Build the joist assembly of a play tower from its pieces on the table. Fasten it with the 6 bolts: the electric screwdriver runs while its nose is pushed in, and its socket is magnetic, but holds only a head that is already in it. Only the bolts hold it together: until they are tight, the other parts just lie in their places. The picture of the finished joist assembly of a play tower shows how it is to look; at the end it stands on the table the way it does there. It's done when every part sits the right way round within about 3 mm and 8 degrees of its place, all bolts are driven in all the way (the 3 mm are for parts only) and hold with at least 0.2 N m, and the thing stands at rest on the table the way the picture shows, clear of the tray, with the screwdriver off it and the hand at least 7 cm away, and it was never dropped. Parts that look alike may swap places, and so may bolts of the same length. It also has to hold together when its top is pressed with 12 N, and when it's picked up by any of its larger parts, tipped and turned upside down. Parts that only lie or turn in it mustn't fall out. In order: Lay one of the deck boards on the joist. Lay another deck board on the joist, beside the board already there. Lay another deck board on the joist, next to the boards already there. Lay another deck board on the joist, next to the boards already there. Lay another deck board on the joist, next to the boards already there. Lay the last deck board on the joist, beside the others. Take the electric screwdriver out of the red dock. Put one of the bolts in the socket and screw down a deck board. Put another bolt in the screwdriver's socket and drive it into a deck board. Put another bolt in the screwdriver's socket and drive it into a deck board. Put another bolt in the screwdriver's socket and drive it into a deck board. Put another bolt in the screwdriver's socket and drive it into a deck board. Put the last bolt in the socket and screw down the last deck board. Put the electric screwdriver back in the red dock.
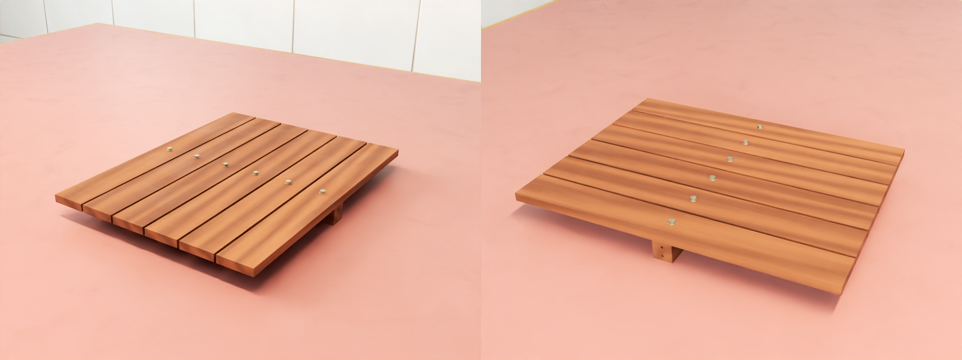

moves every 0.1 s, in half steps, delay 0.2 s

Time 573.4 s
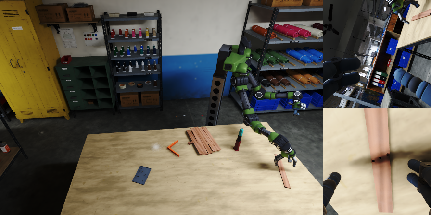C535 R731793479510599497404510526105t500434646i512556647m488556647e693758569 L817758594470490405476597497045t500532629i512470630m488470631e774770702

R499468489i500510500m500510500
R500482496
hold
hold
hold
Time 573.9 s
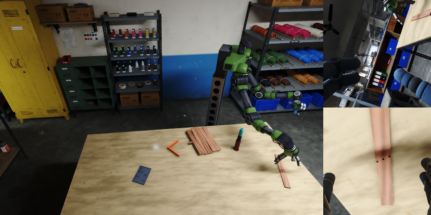C535 R731786475509600498404509526126t500425646i512574647m488574647e694751564 L817758594470490405476597497045t500532629i512470630m488470631e774770702

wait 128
Rt500502500i500498500m500498500
R498502505
R497510508t500509503i500493502m500493502
R498524514t500517505i500487504m500487504
R499538521t500526505i500480504m500480504
R501548526500498500500i500484503m500484503
R500554529t500518501i500486502m500486502
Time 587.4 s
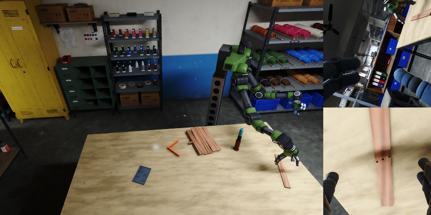C535 R731788476509600498404509526117t500433648i512568649m488568649e693752565 L817758594470490405476597498045t500532629i512470630m488470631e774770702

R500554529499498498500t500508499i500493500m500493500
R499556529t500509498i500492499m500492499
R500554527t500503498i500496498m500496498
R500554524t500509497i500491498m500491498
R502546519500498500500t500512495i500489497m500489497
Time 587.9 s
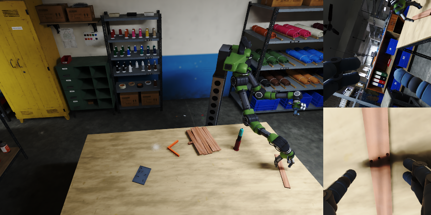C535 R731800481510599498404510525071t500459650i512547651m488547651e693760571 L817758594470490405476597498045t500532629i512470630m488470631e774770702

R502542513t500518492i500482495m500482495
R505546511t500518492i500479495m500479495
R508546507t500512495i500482496
R507544505t500501498i500492498m500490498
Rt500501498i500496498m500494498
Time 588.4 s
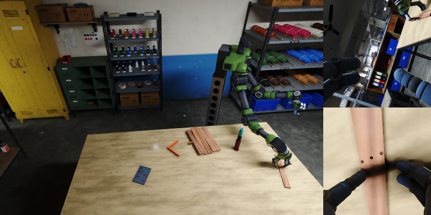C535 R730805484508600497403508524039t500478642i512533646m488535645e693762573 L816758595470490405477597497045t500532629i512470630m488470631e774770702

Rt500501499i500496499
Rt500514483i500481480m500480480
Rt500516479
Rm500482483
Rt500517486i500486490m500485490
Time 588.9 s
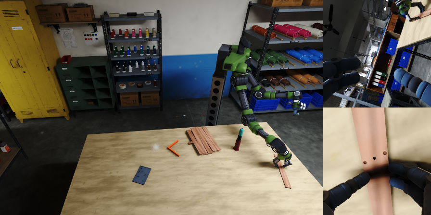C535 R731807483510599496404510524026t500481636i512523640m488524640e693763574 L817758595470490405476597497045t500532629i512470630m488470631e774770702

Rt500517490i500487494m500486494
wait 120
Rt500517490
hold
hold
hold
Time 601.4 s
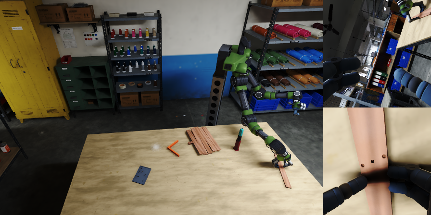C535 R731809483511599497404511524026t500478628i512521630m488522630e692764574 L817758595470490405476597497045t500532629i512470630m488470631e774770702

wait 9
Rt500517491
hold
hold
Rt500516491i500488496m500487495
R502512508t500508496i500494498m500493498
R502510508504502503500t500499500i500499500m500499500
R502506508t500498500i500501500m500501500
R503500507t500497501i500503500m500502500
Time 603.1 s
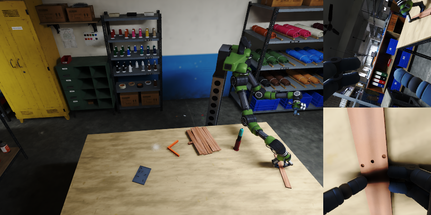C535 R731809483511599497404511524026t500478628i512521630m488522630e692764574 L817758594470490405476597497045t500532629i512470630m488470631e774770702

R504498509t500496501i500504500m500503500
R503498512t500492502i500507500m500506500
R503500510t500491502i500507500m500507500
R499502507t500494501m500506500
R500506504t500498500i500504500
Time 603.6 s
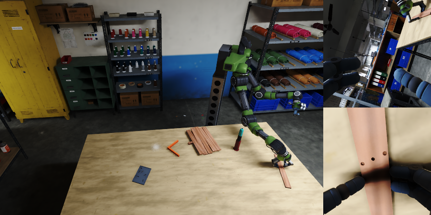C535 R731809484510599498404510525035t500474628i512526630m488526630e693764575 L817758594470490405476597498045t500532629i512470630m488470631e774770702

R499510503i500503501
R499514503t500501500i500503501m500502501
R497516504i500503502m500502502
R497516504t500504501i500497502m500497502
Rt500505500i500497502m500497502
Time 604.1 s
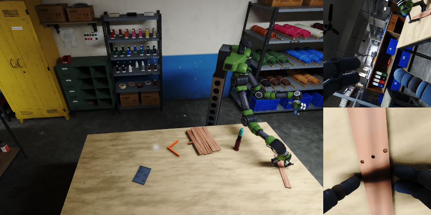C535 R732810485509600498404510525044t500468629i512529629m488530629e693764575 L817758595470490405476597497045t500532629i512470630m488470631e774770702

Rt500505500i500497502m500497502
Rt500500499i500497502m500497502
Rt500499500i500497502m500497502
Ri500497502m500497502
Ri500497502m500497502
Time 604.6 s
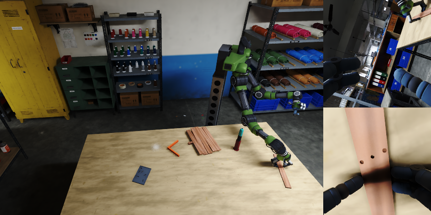C535 R731810485509600498404509525036t500472629i512526629m488526629e693764575 L817758595470490405476597497045t500532629i512470630m488470631e774770702

Ri500497502m500497502
Ri500497502m500502502
Ri500502502m500502502
Rt500508497i500497500m500497500
Rt500514493i500492498m500491498
Rt500518491i500488497m500487497
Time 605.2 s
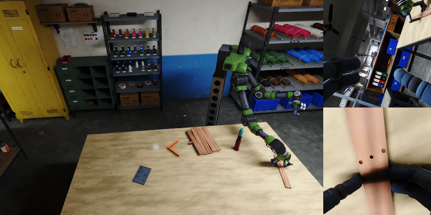C535 R731810485509600498404509525036t500472629i512524629m488526629e693764575 L817758595470490405476597497045t500532629i512470630m488470631e774770702

Rt500514492i500488497
Rt500512495
hold
Ri500488496m500488496
hold
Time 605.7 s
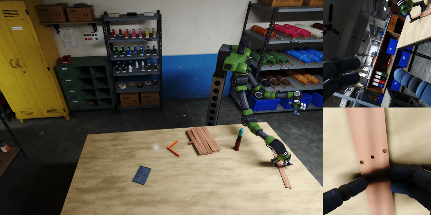C535 R731810485509600498404510525028t500479625i512523629m488524629e693764575 L817758595470490405476597497045t500532629i512470630m488470631e774770702

hold
hold
hold
hold
hold
hold
hold
Rm500488497
hold
hold
hold
hold
hold
hold
hold
hold
hold
hold
hold
Rt500512495
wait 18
Ri500488497
hold
hold
Rt500512494
Ri500488496
hold
hold
hold
hold
hold
hold
hold
hold
hold
Rt500511495i500489497
Rt500506498i500494499m500494499
Rt500499500i500499500m500499500
Rt500498500i500501500m500501500
Rt500497500i500503500m500503500
Rt500497501
hold
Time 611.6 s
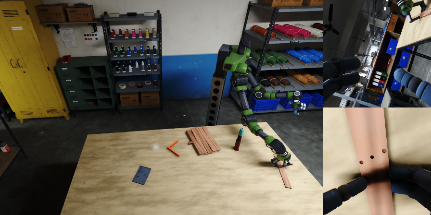C535 R731810485510600498404510525029t500478625i512524628m488525628e692764575 L817758595470490405476597497045t500532629i512470630m488470631e774770702

Rt500497502i500503502m500503502
hold
Rt500498501i500503503m500503503
R500510504t500497502i500505504m500505504
R500508504t500503501i500498502m500499502
Rt500511497i500493500m500493500
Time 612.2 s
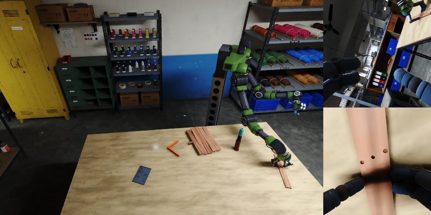C535 R731810485509600498404509525034t500475626i512525627m488526627e693764575 L817758595470490405476597497045t500532629i512470630m488470631e774770702

Rt500516493i500489498m500489498
Rt500513494m500490498
Rt500510497m500490498
Rt500510497i500490498
Rt500510496i500489497m500489497
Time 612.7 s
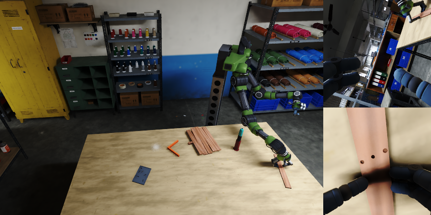C535 R731810485510600498404510525027t500480625i512524629m488525628e693764575 L817758594470490405476597497045t500532629i512470630m488470631e774770702

Rt500511495
Rt500512495i500488496m500488496
Rt500512494
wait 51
Rt500513494
hold
hold
hold
hold
hold
hold
hold
hold
hold
hold
R500498504
R499480503 L499498503
R499446503
R502406504t500514493i500488496m500488496
R510382517491494495500t500515492
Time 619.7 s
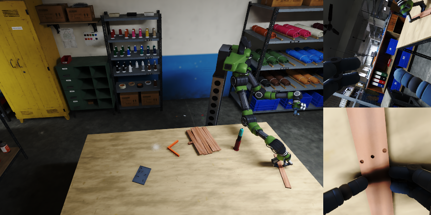C535 R731809485510600498404510525027t500479627i512523629m488524629e692765575 L817758594470490405476597498045t500532629i512470630m488470631e774770702

R525378534481486489500
R545388552473478482500i500488495
R560396565469472477500t500515491 L499498503
R566406568468468475500
R566412568469468477500 L497498504
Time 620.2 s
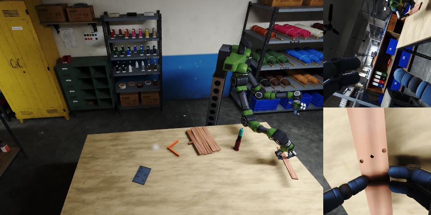C535 R735787489515598490403517518027t500479627i512522630m488523630e693766577 L817758595470490405476597497045t500532629i512470630m488470631e774770702

R564412565472468478500
R562412566474468479500 L497498504
R564412565476466478500
R565414562477464480500
R564414560478464482500
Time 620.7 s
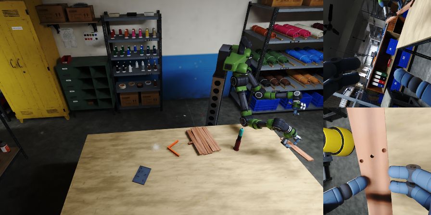C535 R750768502535590474406534489027t500479627i512522630m488523630e695772584 L817758595470490405476597498045t500532629i512470630m488470631e774770702

R563412558479466484500
R562410561481466483500
R565408562481462483500
R563408563482462482500
R562412561482462482500 L500496504
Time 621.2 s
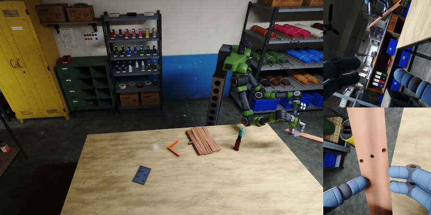C535 R764749515554579472418541460027t500479627i512522630m488523630e699771584 L817758595470490405476597498045t500532629i512470630m488470631e774770702

R560414560485464483500
R560414560486464485500
R552424553487468486500m500489496 L497498504
R540442543490474489500
R524466526495484494500t500516490
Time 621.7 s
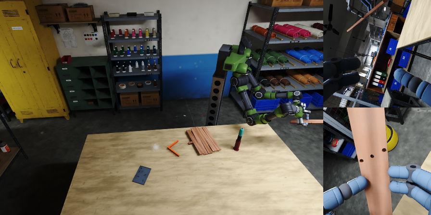C535 R780728529571568481440544433027t500479627i512522630m488523630e708763579 L817758595470490405476597498045t500532629i512470630m488470631e774770702

hold
R501494506499498498500
hold
hold
hold
